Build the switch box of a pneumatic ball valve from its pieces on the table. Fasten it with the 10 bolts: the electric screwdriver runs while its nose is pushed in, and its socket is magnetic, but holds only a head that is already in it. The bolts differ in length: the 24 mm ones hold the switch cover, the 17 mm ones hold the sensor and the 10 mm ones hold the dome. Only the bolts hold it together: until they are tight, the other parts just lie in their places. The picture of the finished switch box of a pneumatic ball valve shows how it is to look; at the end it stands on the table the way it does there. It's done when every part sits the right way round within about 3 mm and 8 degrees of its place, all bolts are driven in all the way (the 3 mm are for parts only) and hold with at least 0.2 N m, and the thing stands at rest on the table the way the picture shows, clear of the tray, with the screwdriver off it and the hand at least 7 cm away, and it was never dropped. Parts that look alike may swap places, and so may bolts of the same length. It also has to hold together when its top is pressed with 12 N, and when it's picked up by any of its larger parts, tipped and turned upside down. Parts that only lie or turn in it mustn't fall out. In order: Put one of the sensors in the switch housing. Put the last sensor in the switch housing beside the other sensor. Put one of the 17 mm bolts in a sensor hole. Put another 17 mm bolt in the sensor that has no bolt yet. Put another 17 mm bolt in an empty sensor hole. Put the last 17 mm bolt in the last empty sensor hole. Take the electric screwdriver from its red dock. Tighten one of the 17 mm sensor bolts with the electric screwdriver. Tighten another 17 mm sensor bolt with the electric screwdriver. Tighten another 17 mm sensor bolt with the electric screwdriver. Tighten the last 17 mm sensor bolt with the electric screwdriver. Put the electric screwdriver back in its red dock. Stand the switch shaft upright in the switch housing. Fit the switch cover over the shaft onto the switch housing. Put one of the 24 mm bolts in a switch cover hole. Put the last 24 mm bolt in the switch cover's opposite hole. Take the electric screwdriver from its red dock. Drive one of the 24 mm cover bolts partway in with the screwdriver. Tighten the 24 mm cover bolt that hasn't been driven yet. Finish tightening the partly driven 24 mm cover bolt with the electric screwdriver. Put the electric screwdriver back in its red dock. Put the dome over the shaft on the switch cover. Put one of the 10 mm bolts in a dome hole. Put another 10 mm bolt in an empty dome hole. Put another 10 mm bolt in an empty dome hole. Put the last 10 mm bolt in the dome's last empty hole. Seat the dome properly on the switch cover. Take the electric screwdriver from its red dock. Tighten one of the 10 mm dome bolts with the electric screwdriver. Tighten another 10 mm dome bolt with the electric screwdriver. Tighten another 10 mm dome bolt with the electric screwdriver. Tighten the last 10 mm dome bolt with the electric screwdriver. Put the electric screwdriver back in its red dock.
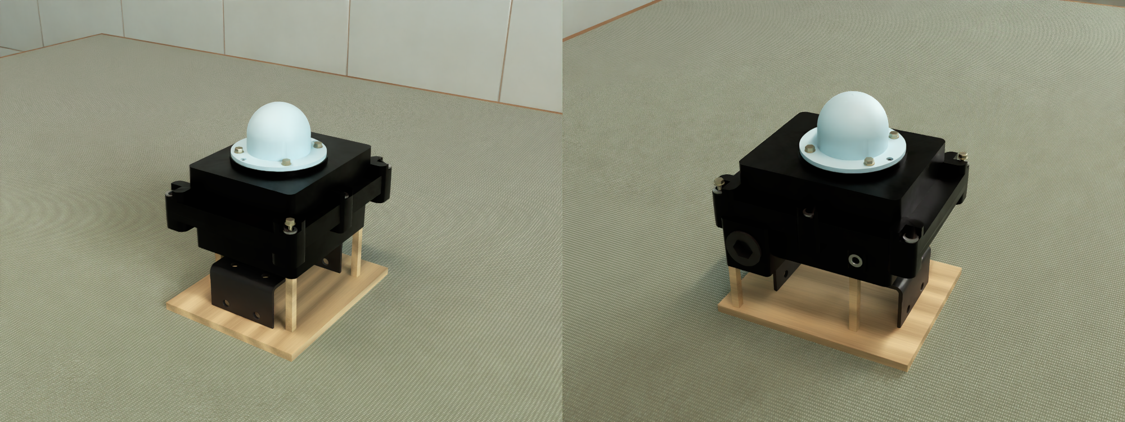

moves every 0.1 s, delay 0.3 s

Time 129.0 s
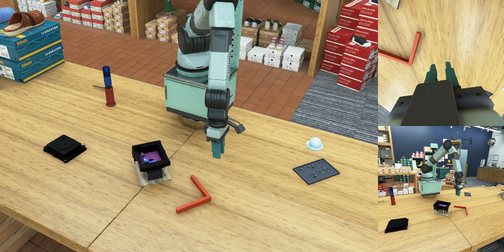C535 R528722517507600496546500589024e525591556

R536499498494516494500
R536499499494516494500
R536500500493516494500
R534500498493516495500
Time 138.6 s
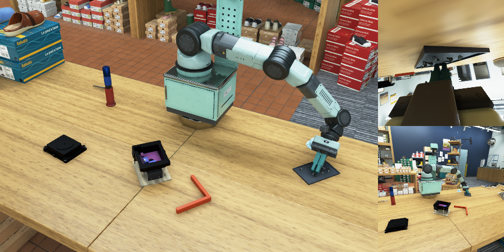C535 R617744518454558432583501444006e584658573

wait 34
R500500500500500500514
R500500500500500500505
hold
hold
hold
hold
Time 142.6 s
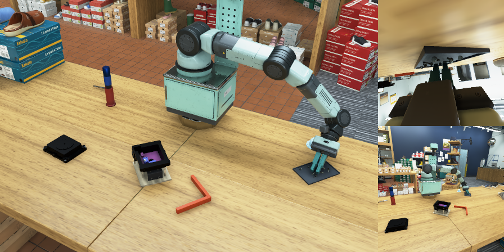C535 R617744518454557432583500444017e584658573

R500499500
R500497500
R500493500500501500500
R500487501500503499500
R500483501501505499500
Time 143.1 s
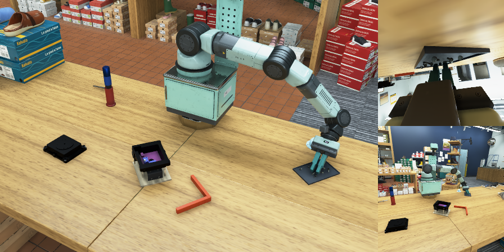C535 R617744518454557432583500444011e584657573

R500483500502509498500
R500489500502512498513
R500499501503513498500
R500508502503511498500
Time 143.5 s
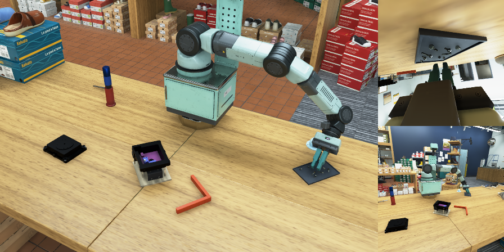C535 R617738519451559435580500440011e583654572

R500511501502508499500
R499509500501505499500
R499505500
hold
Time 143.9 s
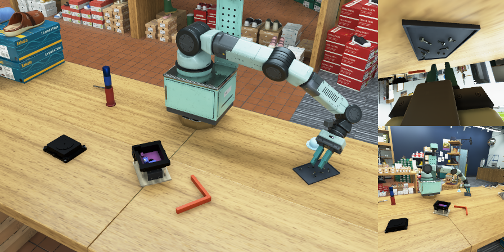C535 R618738519443563447568500427024e584663574

hold
hold
hold
hold
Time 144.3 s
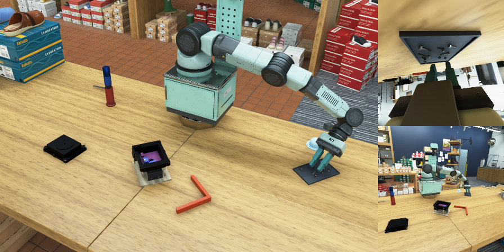C535 R617740519442563449566500425024e584665574

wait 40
R500500500500500500487
R500501500
R500503499
R499505499500501500500
R499507499
R500507500
R500506501
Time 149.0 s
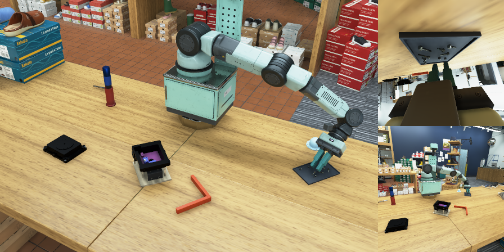C535 R617741519441563449566500425011e584667574

R500504500
R500503500
R500502500
hold
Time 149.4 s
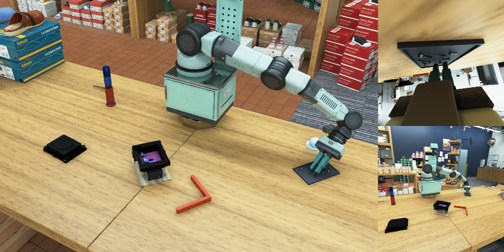C535 R617743519441563450565500424011e583670575

hold
hold
hold
hold
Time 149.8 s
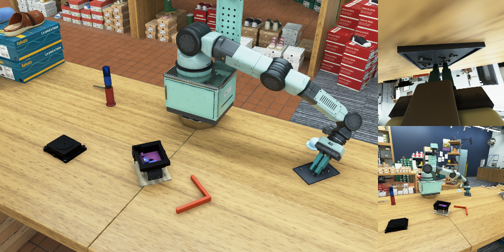C535 R617744519441563450565500424011e583671576

hold
hold
hold
R500501500
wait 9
R500501500500500500489
hold
hold
hold
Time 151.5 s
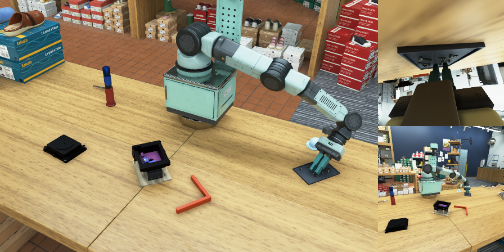C535 R617744519441563450565500424011e584671576

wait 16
R499500500
R499497500501500500500
R499491499501498499500
R498485499502494498500
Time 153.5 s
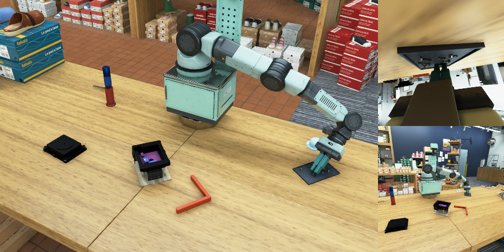C535 R617744519441563449565500424006e584671576

R495480498503490497500
R492476498504487496500
R490474498505485496500
R489474499506484496500e479440486
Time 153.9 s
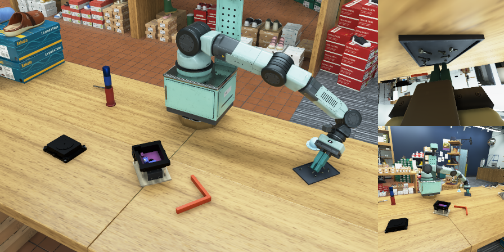C535 R616740518446565447570500428006e581655569

R488475500507483496500
R487476500507483497500
R486479499507482497500
R484483499507482498500
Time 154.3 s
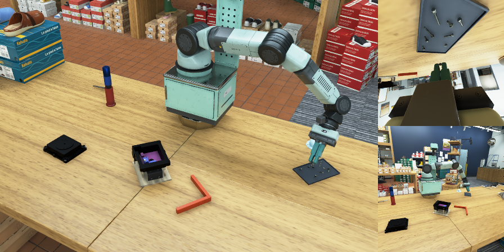C535 R613730517461571442583500444006e575635563

R481489499507483498500
R478494498507483498500
R475498497507483499500
R474500497507482499500
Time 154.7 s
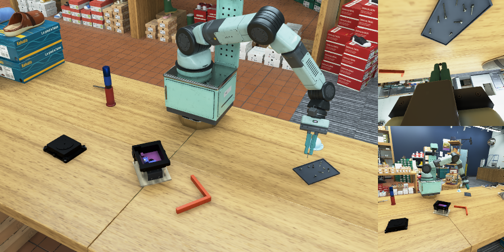C535 R605721517482579442596501471006e560612558

R473501498508482500500
R473502499508483500500
R472501500507483500500
R471501500507482501500
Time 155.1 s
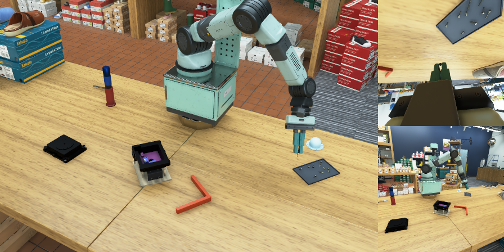C535 R595720516498585448600500497006e546603555

R472501500507483502500
R471502500507483502500
R471501501507482502500
R471501501507482503500
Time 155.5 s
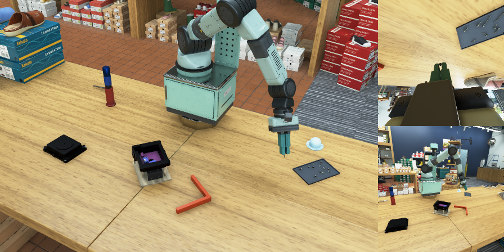C535 R583720516509590458597501523006e533598552

R471501500507483503500
R471502501506483504500
R469501501506482504500
R470500502506482504500
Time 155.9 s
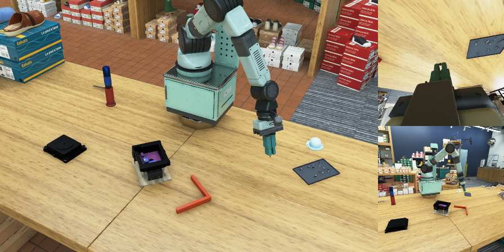C535 R570721516515594471588500548006e524594552

R469501502506482505500
R469501501505482506500
R470501501504482505500
R470501502504482505500
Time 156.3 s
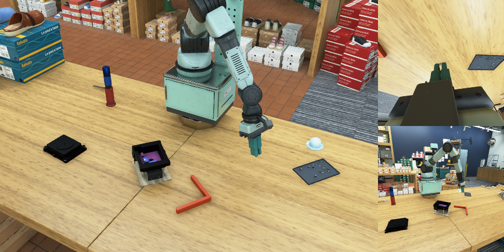C535 R557721517515597484573500568006e505597548

R470501502504482506500
R469500501504482507500
R469500502503482507500
R469499502503482507500
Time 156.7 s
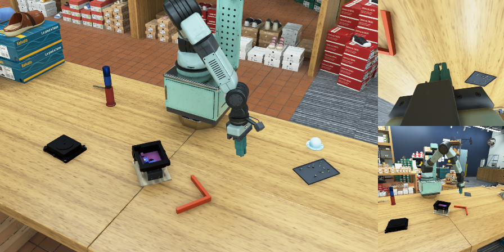C535 R545721517511599492555500583006e493600546

R469500502502483507500
R469500501502482507500
R470500501501482508500
R469500500501482508500
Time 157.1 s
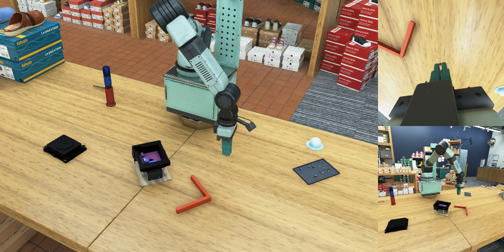C535 R532721518503600499531500595006e483602547

R468500500500483507500
R469499500500483507500
R469499500499482508500
R470500501499483508500
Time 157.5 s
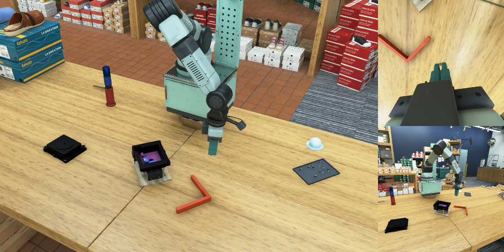C535 R517721519491600500502500600006e478601549

R470500501499483507500
R470500500498483507500
R471500501497483507500
R471499501497483506500
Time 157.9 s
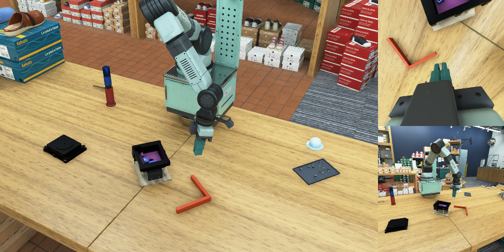C535 R504721519480598495476500597006e475599552

R471498501497483506500
R471499501497482506500
R472500501496482506500e488497510
R472500500495483506500
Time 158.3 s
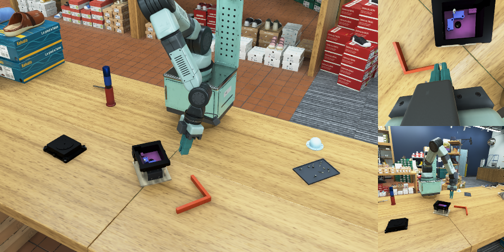C535 R491721519474595485452500588006e473595556

R472499501495483506500
R473499501495483505500
R472500501494483504500
R474501501494483504500e469506518
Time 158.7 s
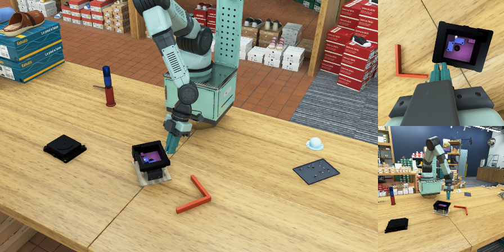C535 R479721519471591472430500572006e467594561

R479504501495485503500
R485507501496489502500
R491510501497493502500
R496512501498496501500
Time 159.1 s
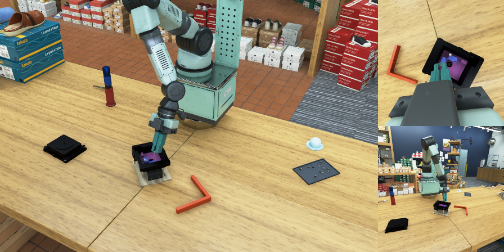C535 R467721520474587458415500552006e455596568

R499511500
R500508500
hold
hold
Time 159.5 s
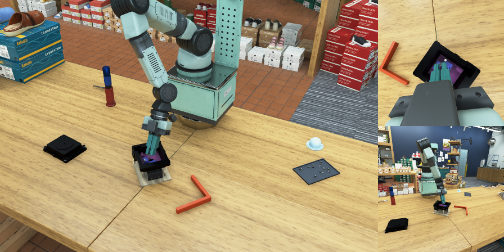C535 R464725520477585452410500544006e450601568

hold
hold
hold
hold
hold
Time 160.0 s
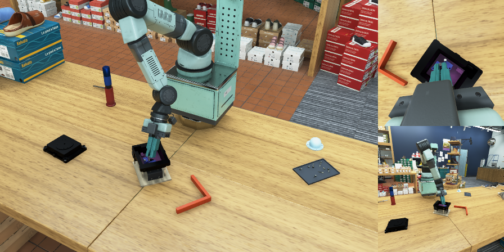C535 R464727520477585452410500544006e449603568

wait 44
R500501499
R501501499
R501502499
R501502500
R500502500
hold
R500501500
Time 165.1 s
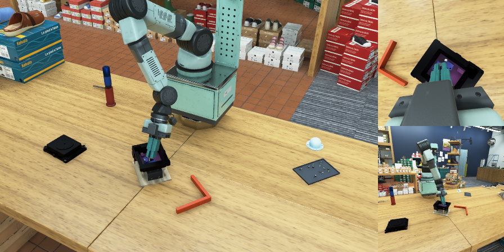C535 R464727520477585452410500544006e449603567

R500501500
R500501499
hold
R500501500
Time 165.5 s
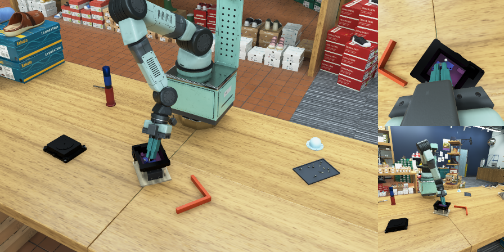C535 R464728520477585452410500544006e449604567

hold
R500502500
R500503500
hold
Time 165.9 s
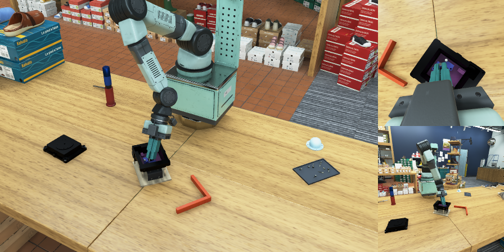C535 R464728520477585452410500544006e449605566

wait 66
R500500500500500500514
R500500500500500500504
hold
hold
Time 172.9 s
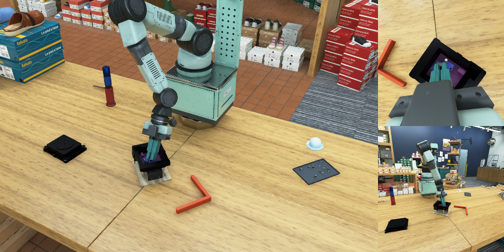C535 R464729520477585452410500544006e448605566

hold
R500498500
R500496500
R501492500
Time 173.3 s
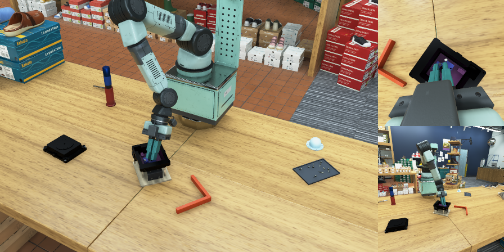C535 R464729520477585452410500544010e448605566

R504488500500499499500
R513487499500496498500
R523488498500494497500e508489503
R536491497501491496500
